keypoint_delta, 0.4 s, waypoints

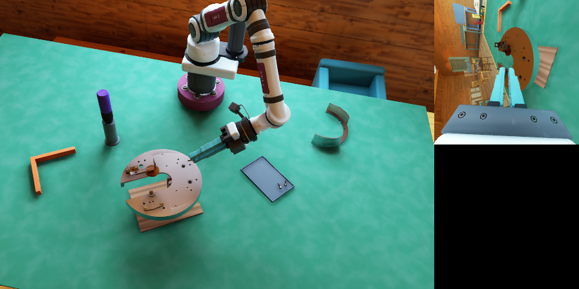R 4 871 662, -84 48 -24, 45 88 18, 8. Camera 1042, 6 77 63, 100 -7 0

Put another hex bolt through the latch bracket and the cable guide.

R471481477503524551500508532
